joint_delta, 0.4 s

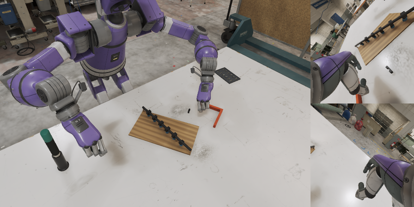R joints 107 68 -56 91 78 -75 10, 581 -372 1022, 0 0 -100, 98 18 0, 21, tips 17 22 106, 17 71 108, 7 44 74, -10 41 66. L joints 79 59 -57 105 71 -53 -23, 539 206 823, 19 12 -98, -51 86 1, 19, tips 17 -23 106, 17 -70 107, 6 -44 74, -10 -40 66. Torso joints 369. Base. Camera 1003 -459 1596, -57 44 -69, 61 80 1

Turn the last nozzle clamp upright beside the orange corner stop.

R500500500500500500500501t500500501i500499500m500500499r500500500 L414531491646181538661501t500500500i500500500m500500500r500499500
